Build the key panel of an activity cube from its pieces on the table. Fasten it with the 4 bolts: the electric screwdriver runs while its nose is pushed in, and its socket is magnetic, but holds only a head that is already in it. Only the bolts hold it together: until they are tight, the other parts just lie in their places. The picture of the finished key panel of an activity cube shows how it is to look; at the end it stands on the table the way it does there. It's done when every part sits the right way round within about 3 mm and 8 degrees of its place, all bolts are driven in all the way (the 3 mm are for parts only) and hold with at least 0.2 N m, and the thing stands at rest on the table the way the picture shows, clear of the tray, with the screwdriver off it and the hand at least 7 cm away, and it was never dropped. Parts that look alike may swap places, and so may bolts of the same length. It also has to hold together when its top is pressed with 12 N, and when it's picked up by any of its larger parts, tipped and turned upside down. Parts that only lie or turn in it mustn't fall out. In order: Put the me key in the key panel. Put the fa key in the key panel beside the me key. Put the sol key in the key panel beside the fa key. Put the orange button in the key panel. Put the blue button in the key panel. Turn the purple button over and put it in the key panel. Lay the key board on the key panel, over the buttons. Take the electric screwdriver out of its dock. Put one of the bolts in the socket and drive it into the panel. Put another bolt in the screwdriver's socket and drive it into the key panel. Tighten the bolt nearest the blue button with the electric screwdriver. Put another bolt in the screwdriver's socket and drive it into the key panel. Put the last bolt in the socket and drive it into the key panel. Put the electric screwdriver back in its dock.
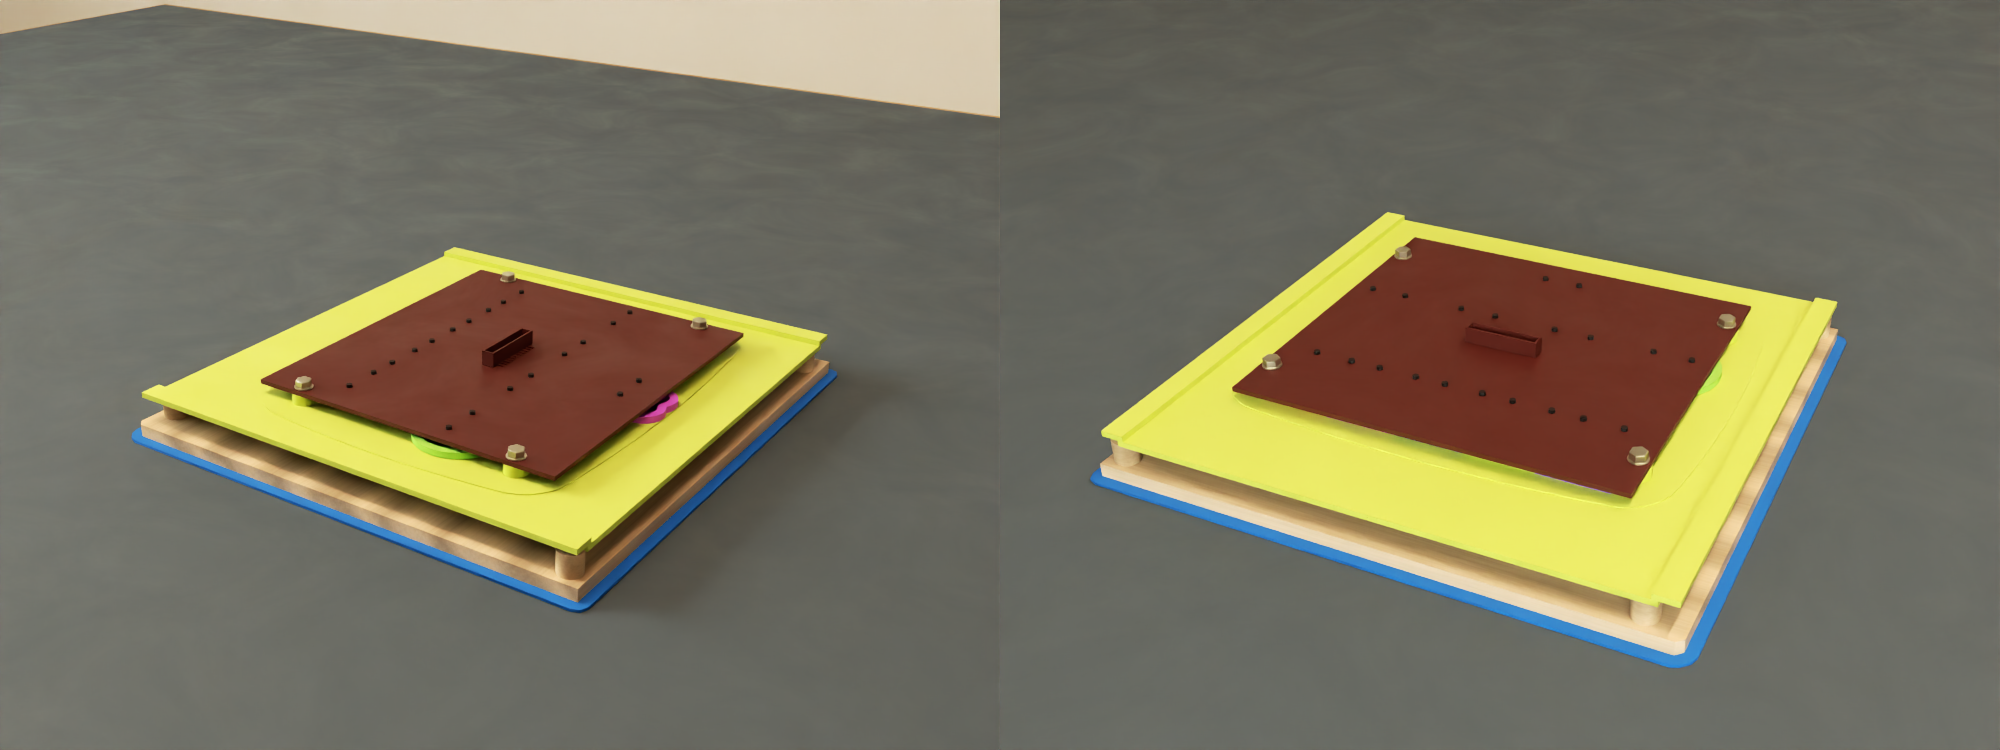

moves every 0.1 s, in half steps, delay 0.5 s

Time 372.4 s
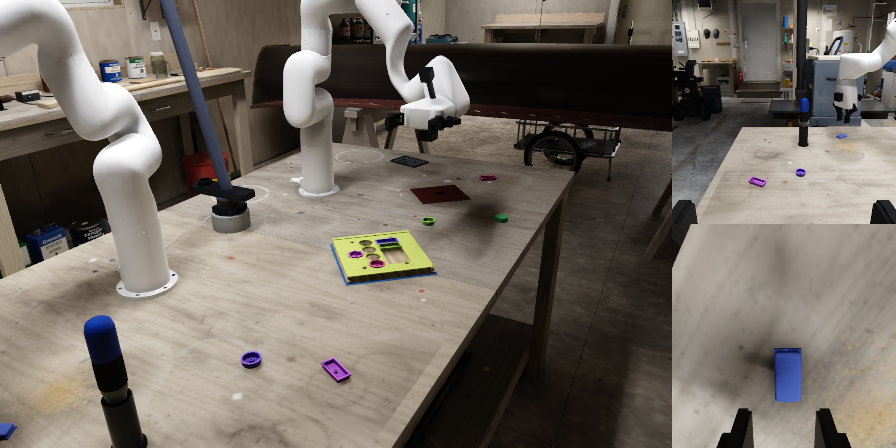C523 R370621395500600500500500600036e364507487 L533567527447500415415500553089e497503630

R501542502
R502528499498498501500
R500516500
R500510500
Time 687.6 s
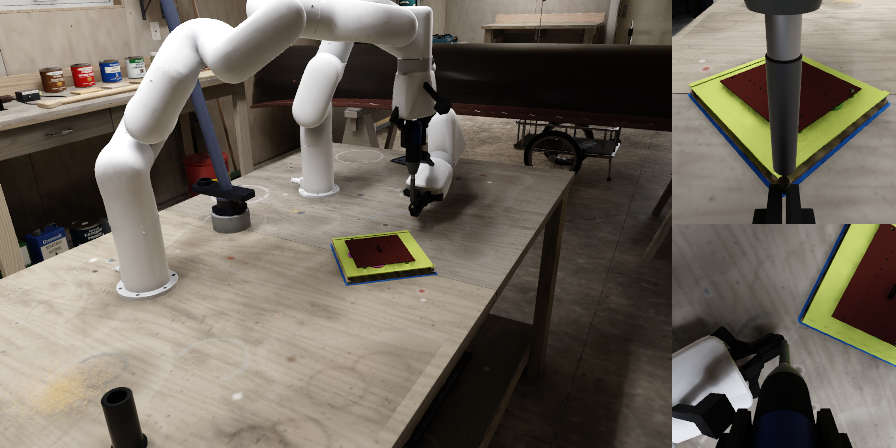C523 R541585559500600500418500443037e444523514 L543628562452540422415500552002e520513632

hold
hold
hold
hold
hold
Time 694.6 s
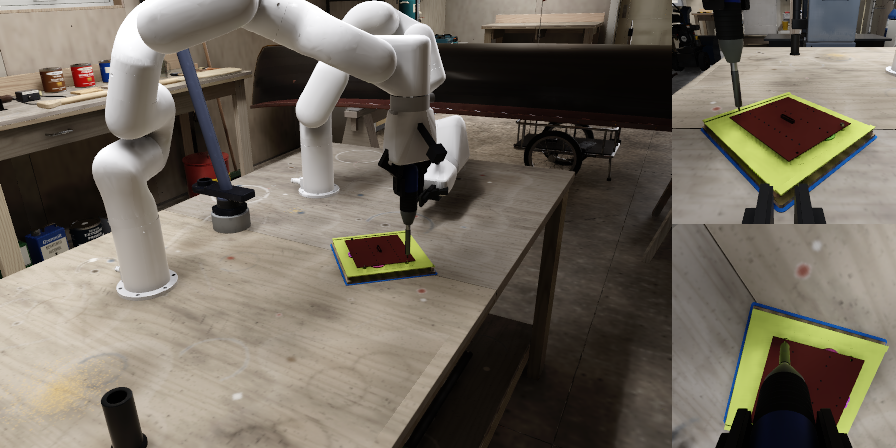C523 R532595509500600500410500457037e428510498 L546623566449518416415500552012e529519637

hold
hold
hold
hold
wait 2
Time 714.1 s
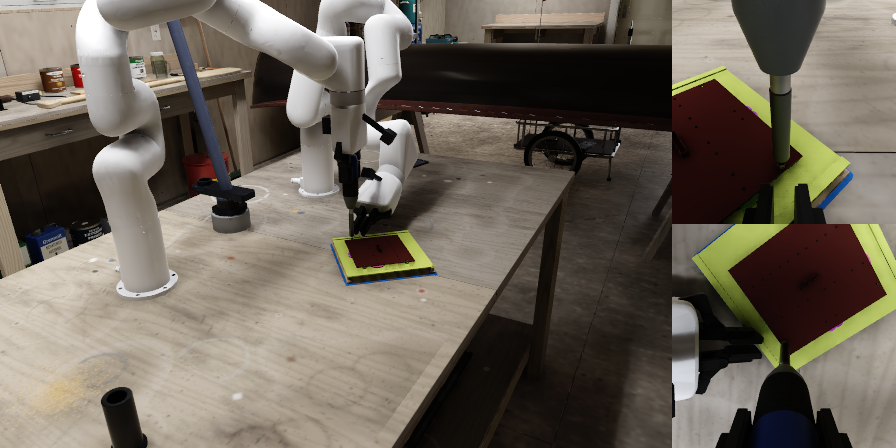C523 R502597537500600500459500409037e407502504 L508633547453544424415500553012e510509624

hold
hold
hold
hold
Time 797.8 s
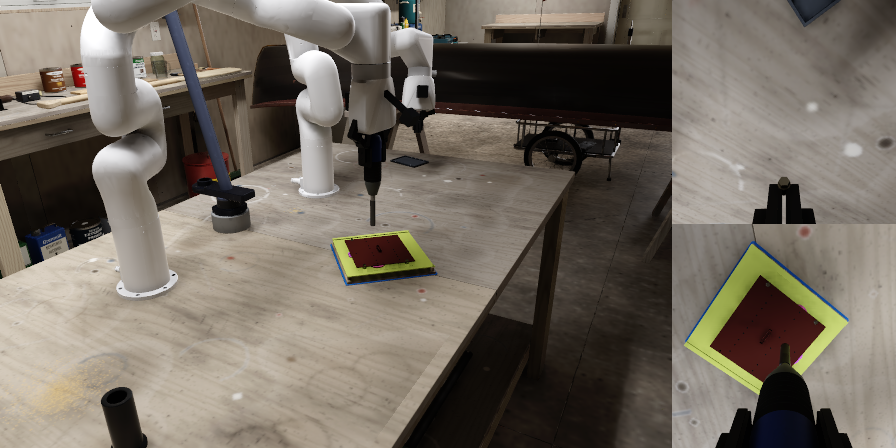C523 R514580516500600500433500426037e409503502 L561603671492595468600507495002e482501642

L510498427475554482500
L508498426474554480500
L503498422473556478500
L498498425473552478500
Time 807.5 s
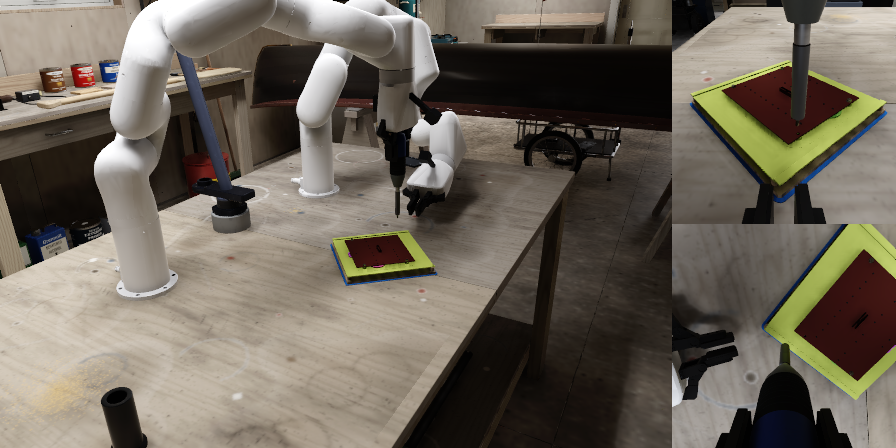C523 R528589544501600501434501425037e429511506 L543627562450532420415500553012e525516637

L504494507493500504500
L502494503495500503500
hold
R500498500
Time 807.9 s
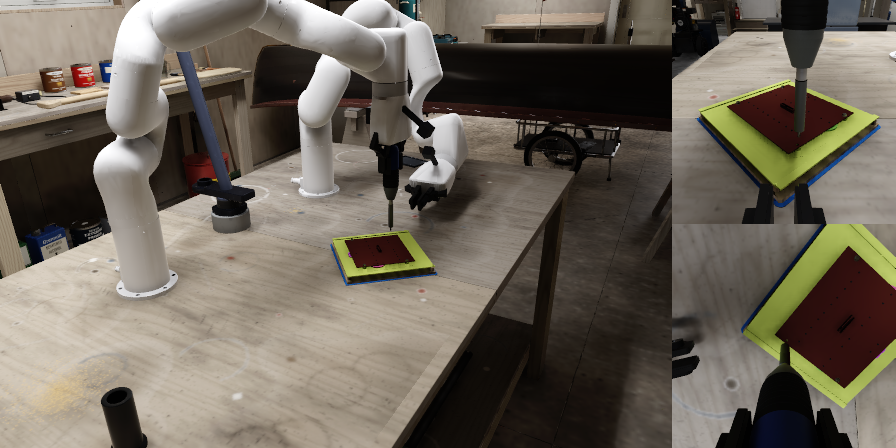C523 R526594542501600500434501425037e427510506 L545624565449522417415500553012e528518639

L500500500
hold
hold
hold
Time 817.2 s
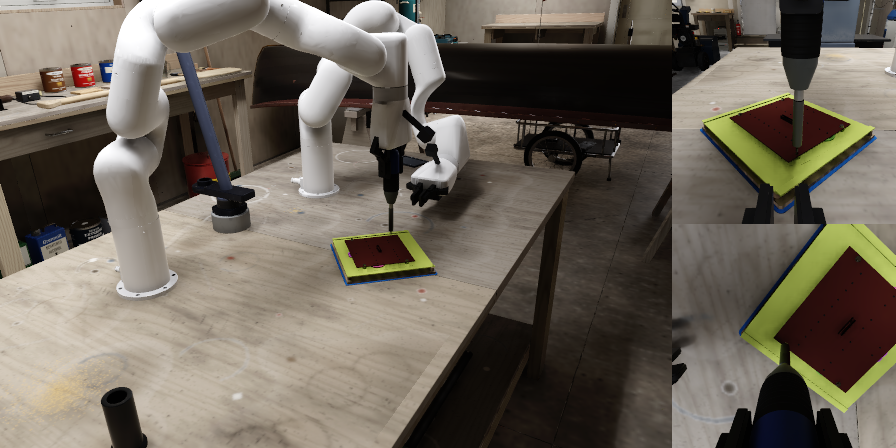C523 R526596541501600500434501425037e428510505 L546623566448518416415500552012e529519640

hold
hold
hold
hold
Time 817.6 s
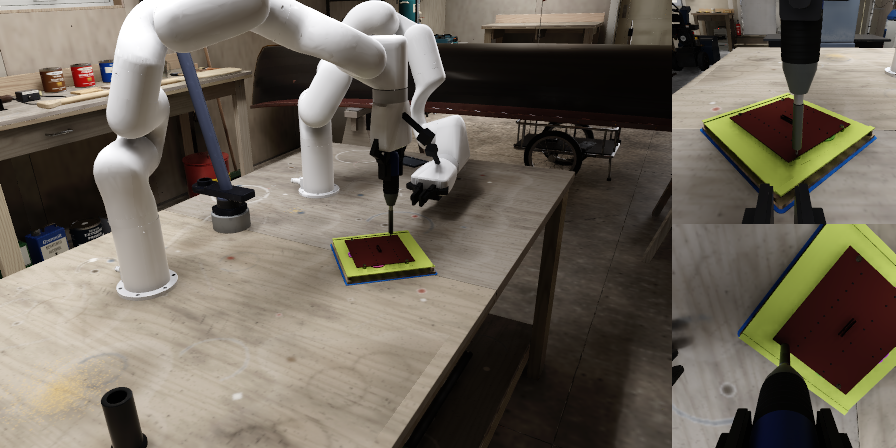C523 R526597541501600500434501425037e428510505 L546623566448518416415500552012e529519640

hold
hold
R500500500
hold
R500502500
R502502499
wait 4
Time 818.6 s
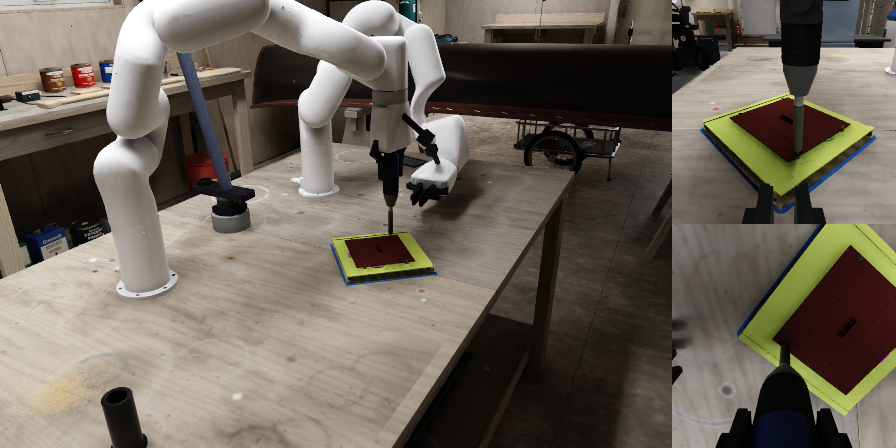C523 R526597541501600500434501425037e428510505 L546623566448518416415500552012e529519640

R500498500
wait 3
R500500500 L496502493502500499500
R500502500 L491504484505500497500
R500506500 L482504464512500493500
R500508500 L474508448516500488500
R499510498 L467510436520502486500
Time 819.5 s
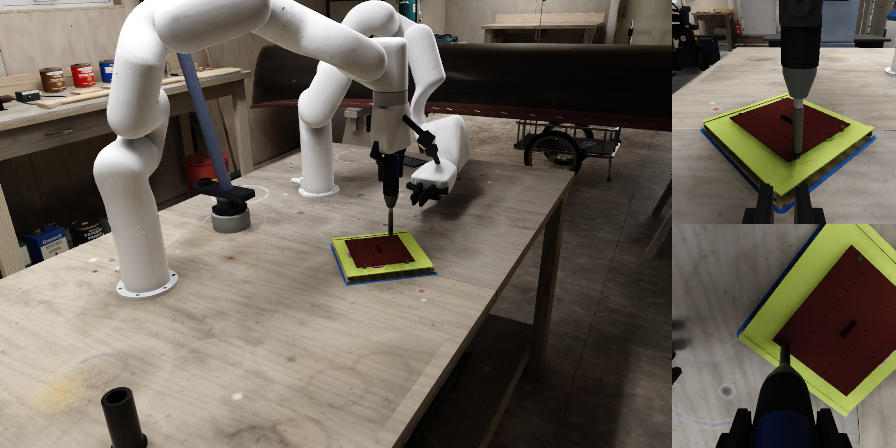C523 R526598541501600501434501425037e428510505 L546623566448518416415500552012e529519640

R499512498 L465514432524500486500
R499512498 L470518441521498485500
L475524457516498488500
L490526478510498494500
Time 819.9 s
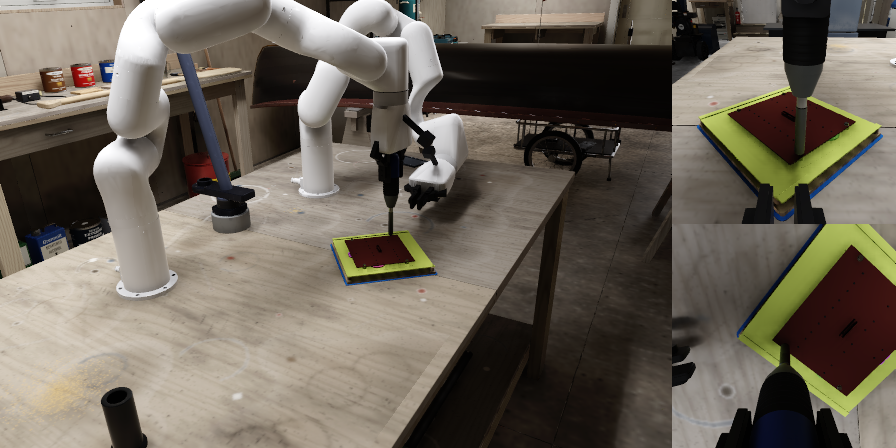C523 R526598541500600500434500425037e429510505 L542624559449526418415500553012e526516637

L494526485
L498524497
L500516500
L501510502
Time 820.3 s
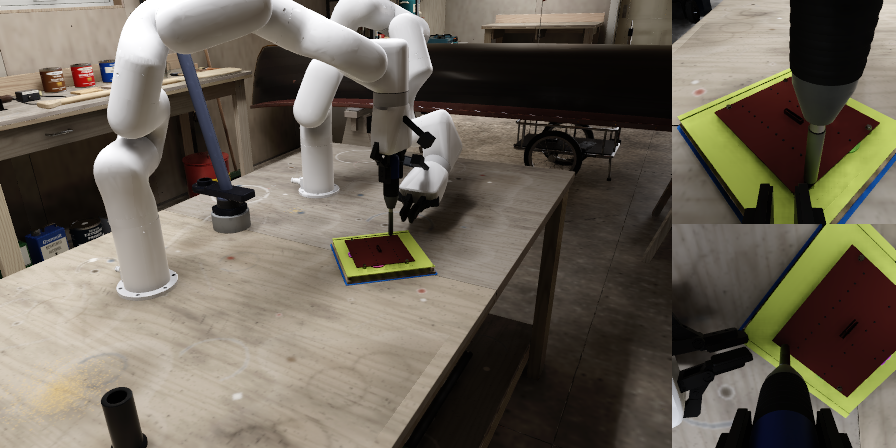C523 R526598541500600500434500425037e429510505 L536628547452542423415500552012e520513630

L500506500
L500502500
L500502500
hold
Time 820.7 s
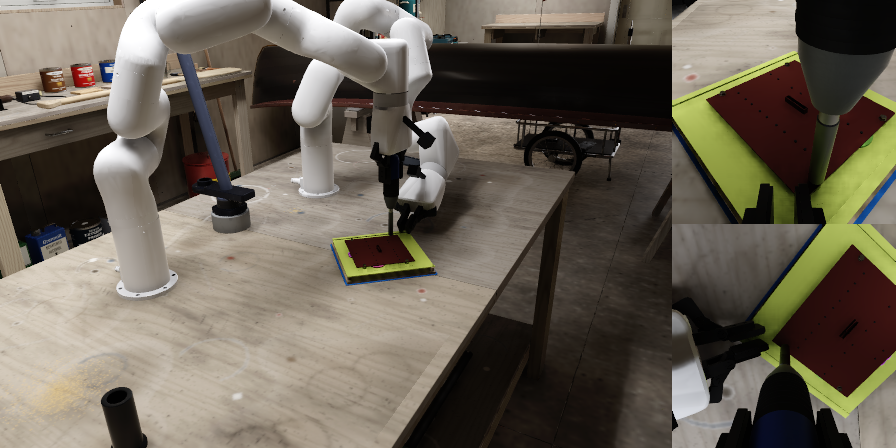C523 R526598541500600501434501425037e429510505 L535632545453544423415500553012e523515628

hold
hold
hold
R499510498
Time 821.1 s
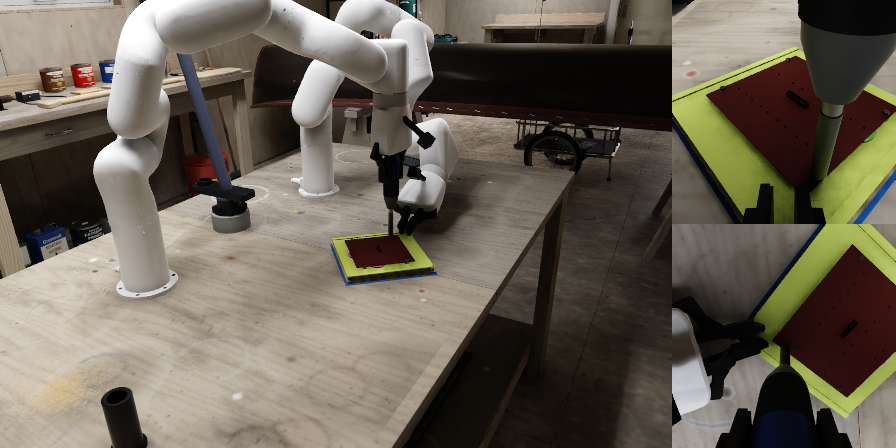C523 R526598541500600500434501425037e429510505 L535633545453544423415500552012e523516628

hold
R499512498
hold
R499512498
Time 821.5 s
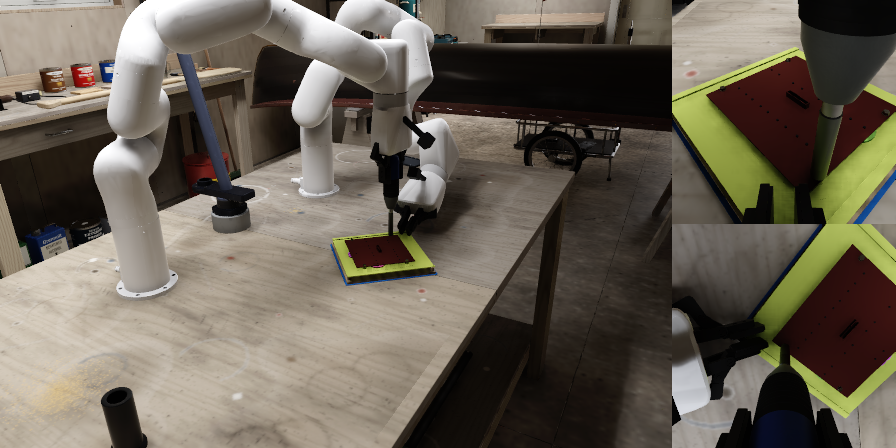C523 R526598541500600500434501425037e429510505 L535633545453544423415500552012e523516628

hold
hold
hold
hold
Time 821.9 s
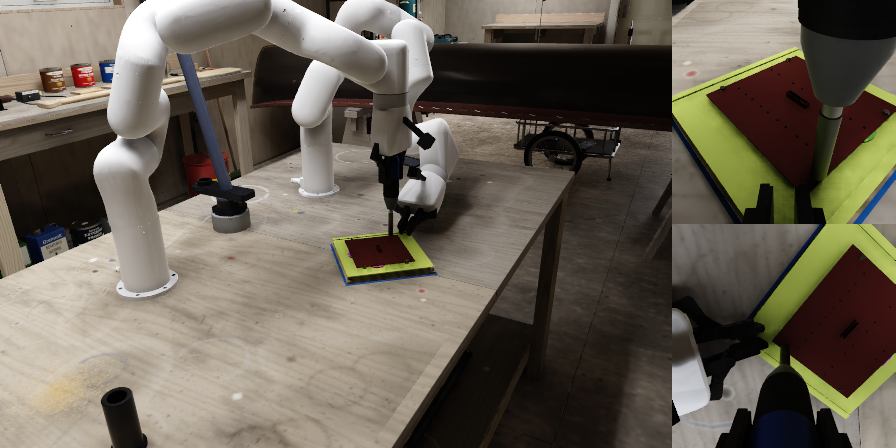C523 R526599541500600501434501425037e429510505 L535633545453544423415500552012e523516628

hold
hold
hold
hold
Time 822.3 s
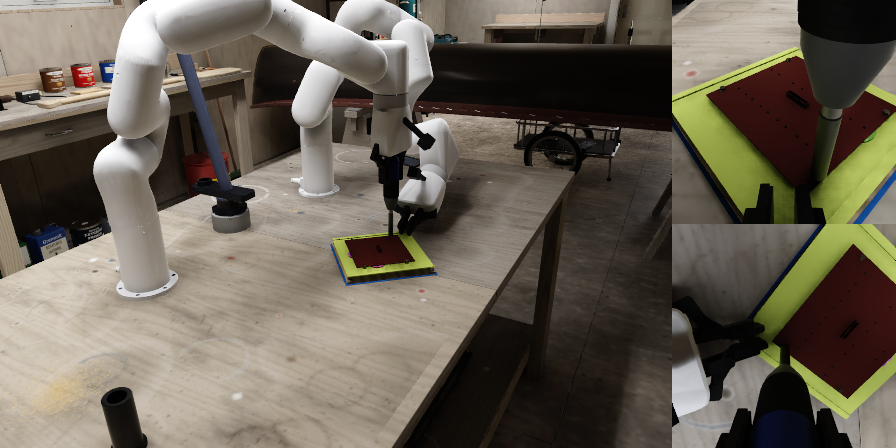C523 R526599541500600501434501425037e429510505 L535633545453544423415500552012e523516628

hold
hold
hold
hold
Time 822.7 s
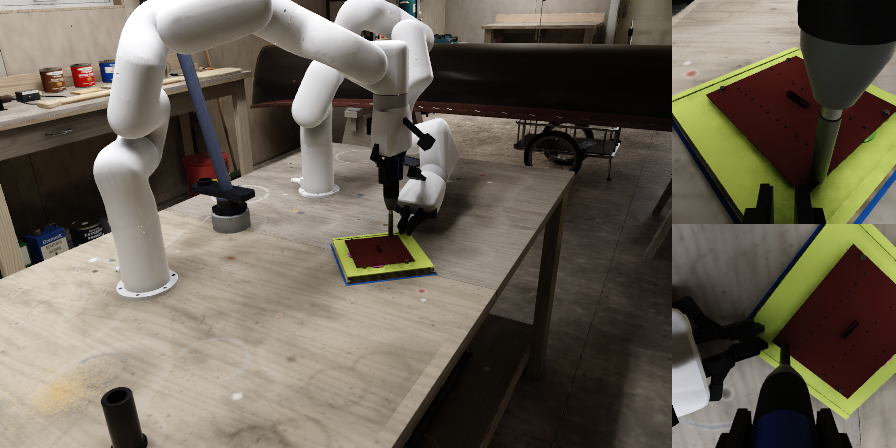C523 R526599541500600501434501425037e429510505 L535633545453544423415500552012e523516628

hold
hold
R499508498
R500506500
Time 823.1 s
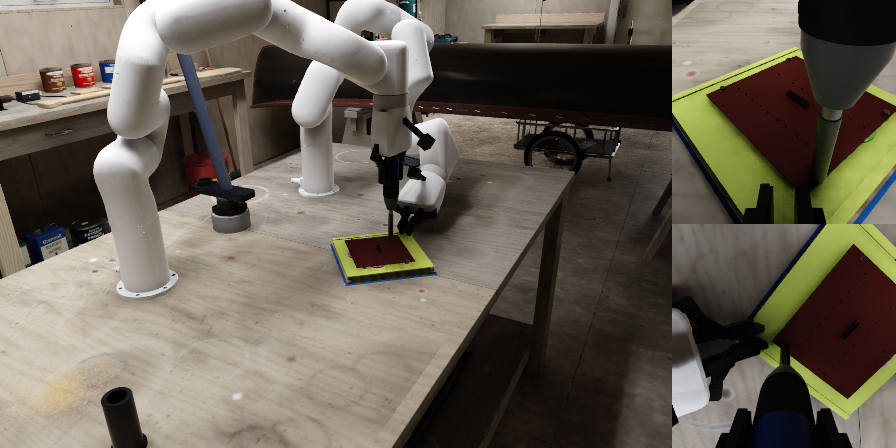C523 R526599541500600501434501425037e429510505 L535633545453544423415500552012e523516628

R500500500
R499492498
R499482498
R499468498
R500456500
R499468503
R498486501
hold
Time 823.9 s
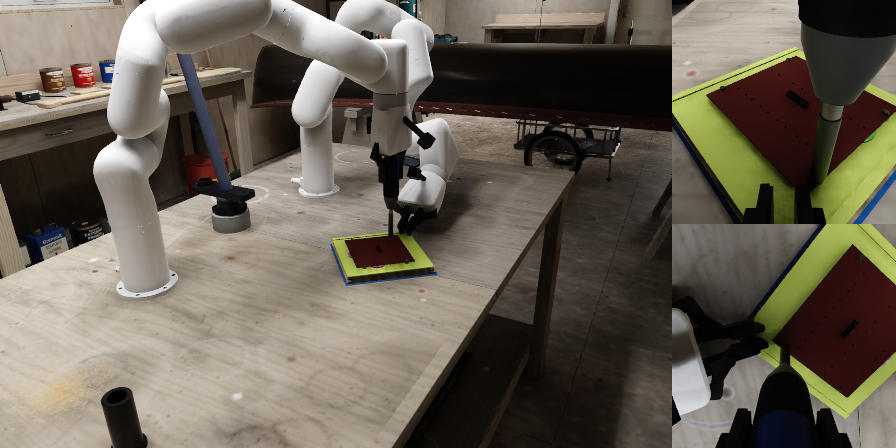C523 R526598541501600501434501425037e428510505 L535633545453544423415500552012e523516628

hold
R500498500
hold
hold
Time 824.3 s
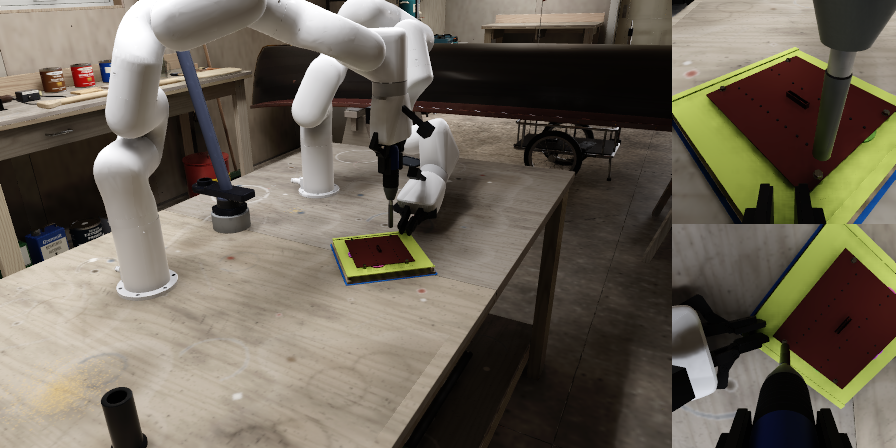C523 R525592541501600500434501425037e427509505 L535633545453544423415500552012e523516628

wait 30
R500494500 L500500500
R500486500 L500496500
R501474502 L501488502500500500505
R501458502 L503478505
R499448498 L508470514500500500510
R495444491500502500500 L515466530
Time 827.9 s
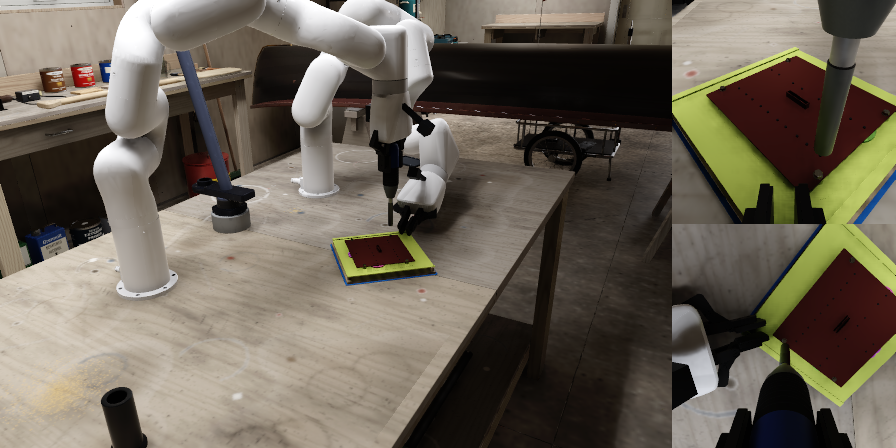C523 R526592541501600500434501425037e427509505 L535633545453544423415500552012e523516628

R488450479500506500500 L525462546500500500512
R476460463500512500500 L534458561
R465472444500516500500 L537456571500502500520
R452490426501522502500 L542458575
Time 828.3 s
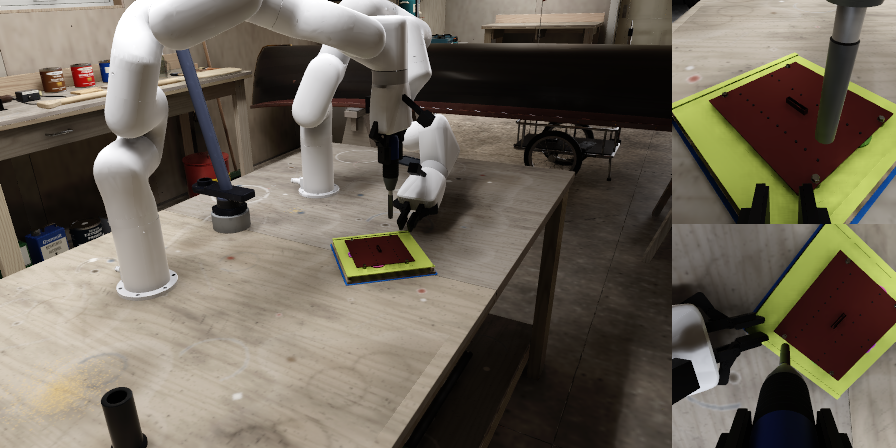C523 R526584541501600500434501425037e425508505 L536629547453544424415500552022e520513629

R445494418501524502500 L539462570498502501516
R442496413500526500500 L537464564
R442498416498524501500 L529472553501500502506
R441498414498526501500 L520480535
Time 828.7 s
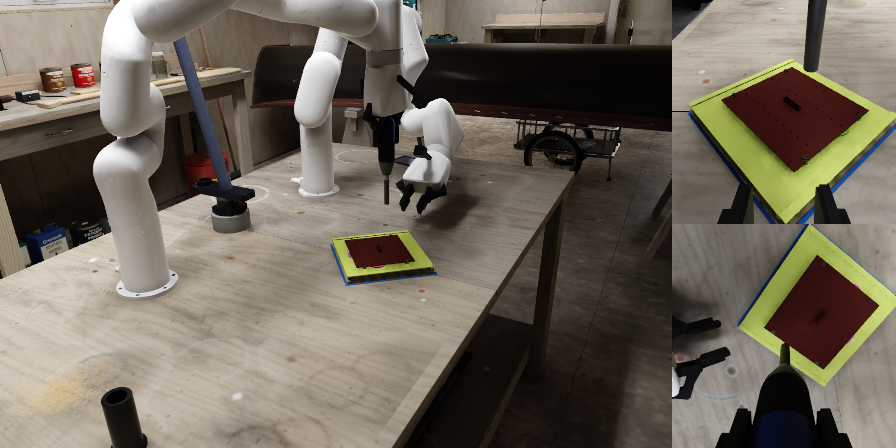C523 R521576534501600500428501430037e418505504 L543620559453544423415500552041e513508634

R443500418501524502500 L511488519
R443498415500526500500 L505494509
R443498415500526500500
R442496416498526501500
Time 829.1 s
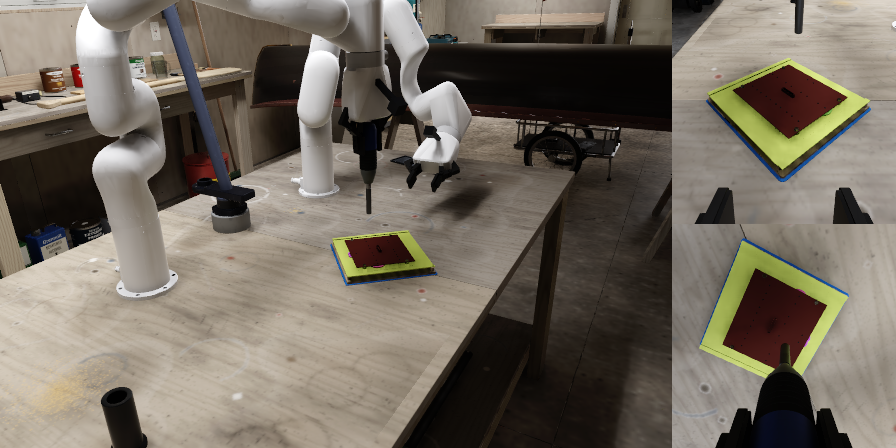C523 R509575516501600500417501445037e403501502 L550613572453544423415500552060e509506638

R443496415499524503500
R444498417501524502500
R442498413500526500500
R443498418500524500500
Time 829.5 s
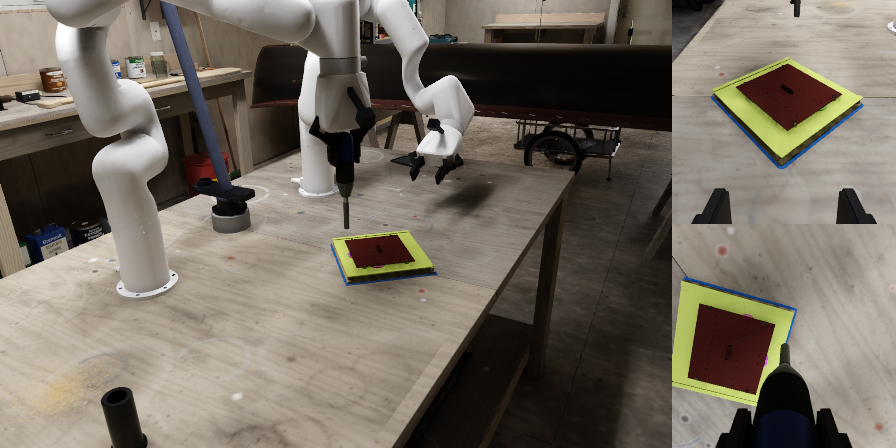C523 R496575498501600500408501461037e390501503 L551611575453544424415500552060e509506639

R443498418498524501500
R444498417500526500500
R443498418500526500500
R442498416500524500500
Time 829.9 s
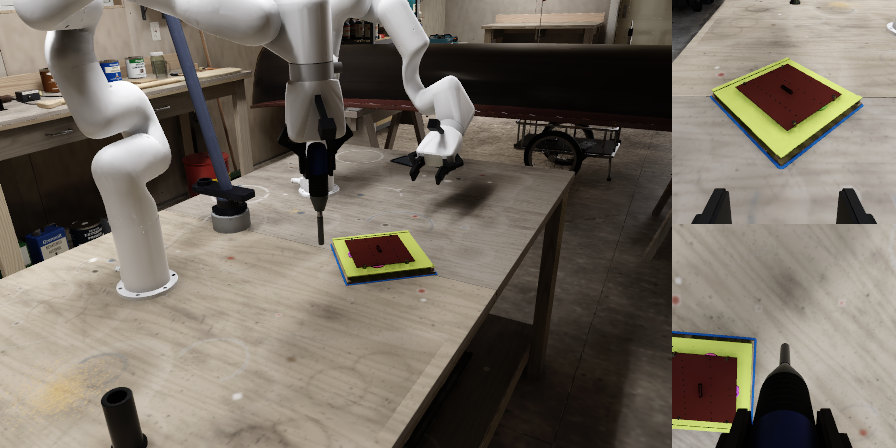C523 R484575480501600500402501479037e381502504 L551611575453544424415500552060e509506639

R442498413498524501500
R444498417498524501500
R443496415498526501500
R443498415500526500500
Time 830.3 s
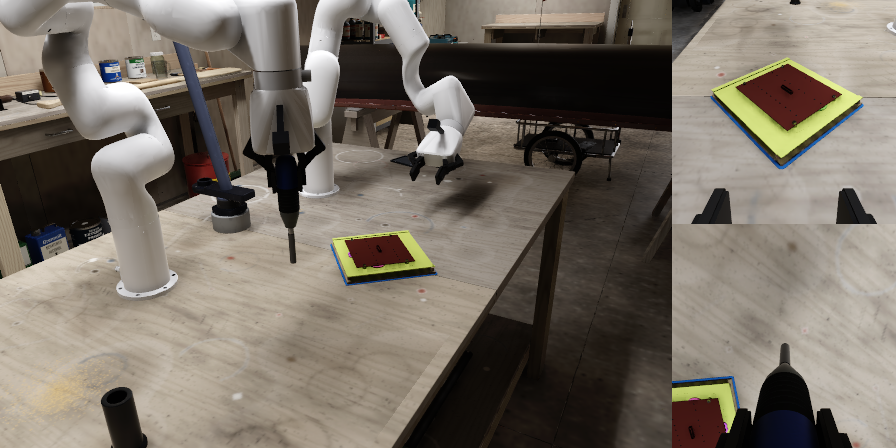C523 R472576462501600500400501498037e375503506 L551611575453544424415500552060e509506639

R443500415500524500500
R443498418500524500500
R442496416500526500500
R444496417498526501500
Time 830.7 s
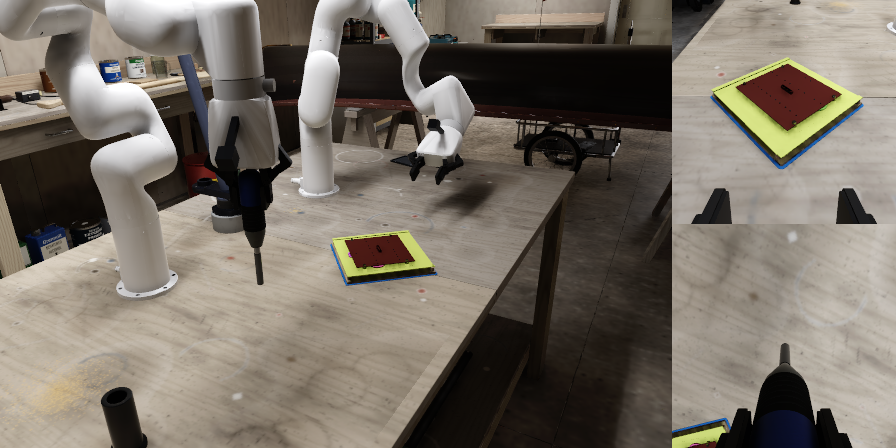C523 R459576443501600500401501516037e374503507 L551611575453544424415500552060e509506639

R443498415498526501500
R444498417500524500500
R443498415500524500500
R443498415498526501500
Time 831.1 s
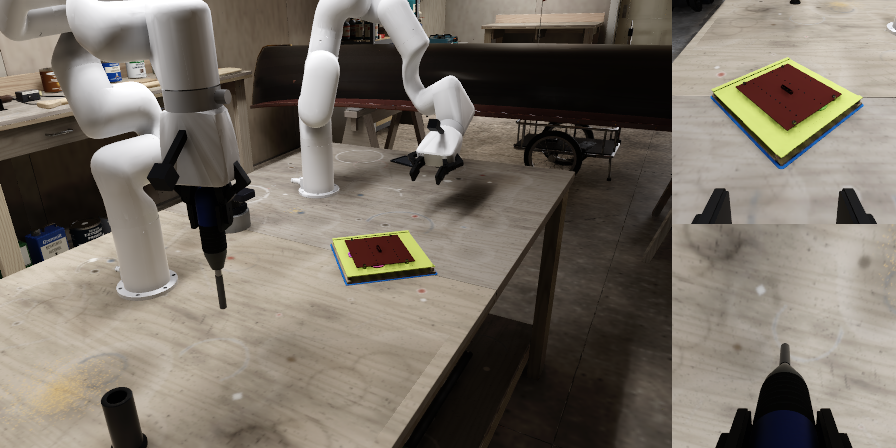C523 R447576425501600500406501534037e377502506 L551611575453544424415500552060e509506639

R444496417498526501500
R449496425500522500500
R460498440500518500500
R471498459497512499500
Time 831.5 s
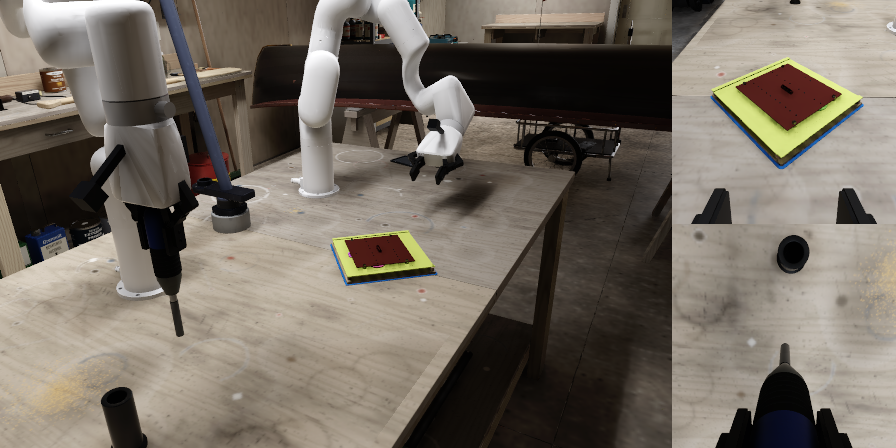C523 R435576407500600500414500551037e384501500 L551611575453544424415500552060e509506639

R485498474498506501500
R493498488498504501500
hold
hold
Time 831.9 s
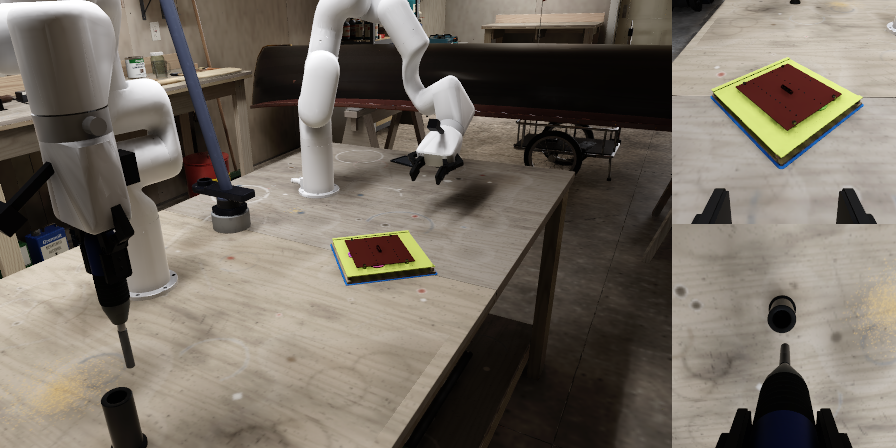C523 R424576392500600501424500565037e391501492 L551611575453544424415500552060e509506639

hold
hold
hold
hold
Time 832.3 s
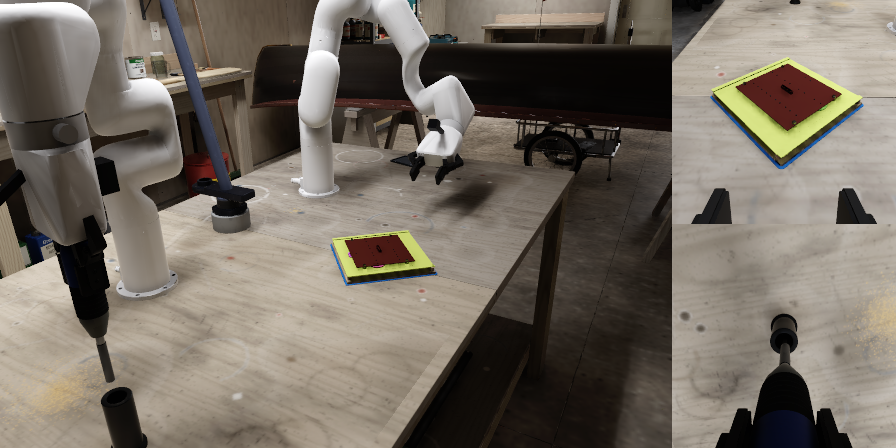C523 R422575388500600499426501567037e393501491 L551611575453544424415500552060e509506639

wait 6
R500500500
R501506502
R501516502
R503524501
R503530501
R501536502
R500542500
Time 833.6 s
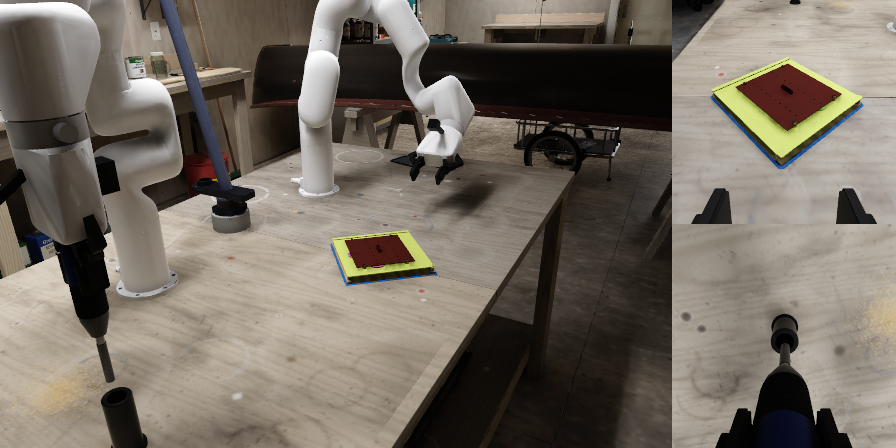C523 R422576388500600499426501567037e393501491 L551611575453544424415500552060e509506639

R498544501
R498542501
R499542498
R500542500
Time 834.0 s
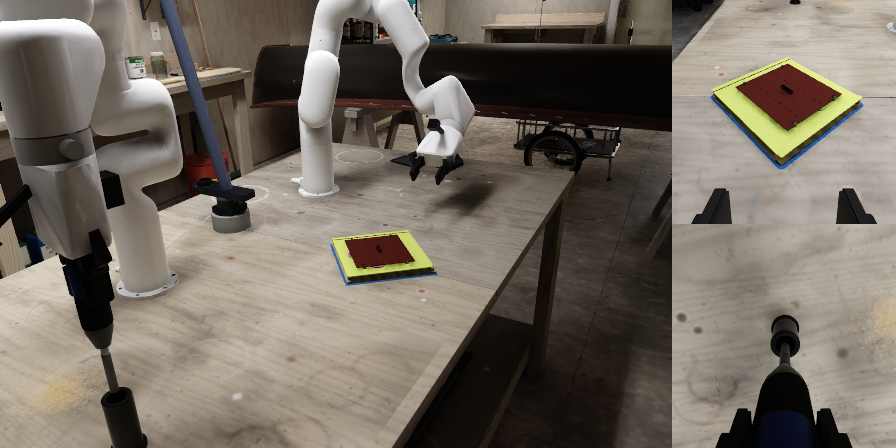C523 R423582388500600499426500567037e393501490 L551611575453544424415500552060e509506639

R500532500
R500520500
hold
hold
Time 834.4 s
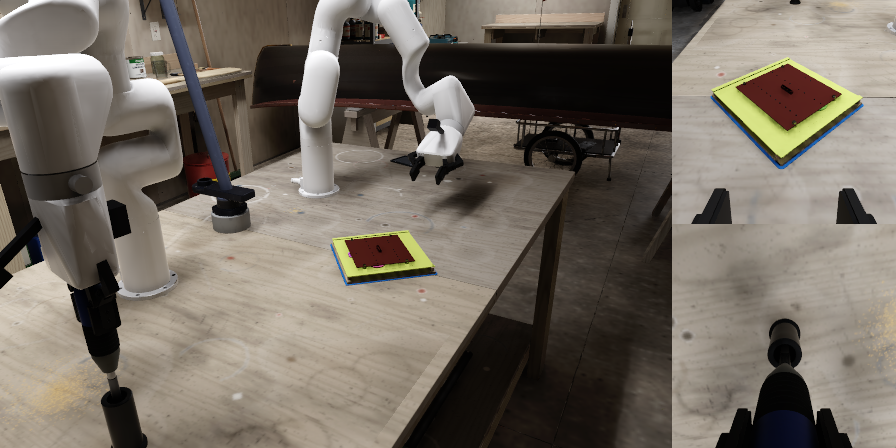C523 R422591388500600499426501567037e396502488 L551611575453544424415500552060e509506639

hold
hold
hold
hold
